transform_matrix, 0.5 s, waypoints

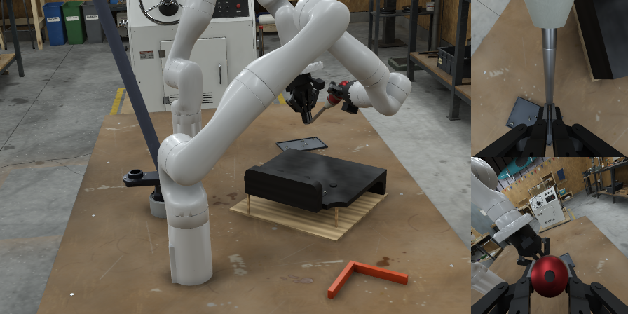R 510 191 241, -20 94 -27, 90 7 -43, 37. L 433 310 137, 17 -17 -97, -81 -58 -4, 2. Camera 100 -1606 814, 5 92 -38, 100 -7 -4
right matrix: 0.388 0.900 -0.200 0.510 0.328 0.068 0.942 0.191 0.861 -0.431 -0.268 0.241; gripper: 0.037
left matrix: 0.560 -0.812 0.166 0.433 -0.795 -0.583 -0.169 0.310 0.234 -0.037 -0.972 0.137; gripper: 0.002

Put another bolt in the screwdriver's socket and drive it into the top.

right matrix: 0.386 0.901 -0.198 0.509 0.328 0.066 0.942 0.191 0.862 -0.428 -0.270 0.243; gripper: 0.027
left matrix: 0.511 -0.855 0.094 0.435 -0.826 -0.518 -0.224 0.314 0.240 0.036 -0.970 0.139; gripper: 0.001
